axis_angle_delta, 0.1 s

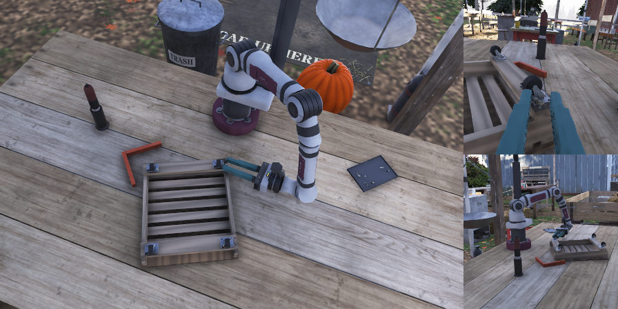R 251 60 80, -7 -99 -10, -100 7 -1, 21. Camera 806 200 986, -54 -13 -83, -33 94 7

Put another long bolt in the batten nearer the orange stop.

position: 0.0 0.0 0.0; rotation: 0.79 -0.04 0.61 0.1
